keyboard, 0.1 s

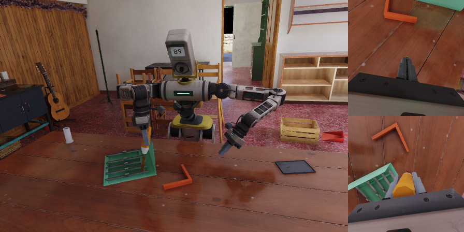R -144 440 835, 6 99 -14, 4 -15 -99, 33. L 201 590 956, -64 76 -9, -16 -1 99, 2. Base. Camera 1417, -2 37 93, 100 6 0

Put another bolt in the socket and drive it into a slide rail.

R> d18 r5 w8 i1 q2 l1 x10 L> a23 r1 w4 e5 j3 x2
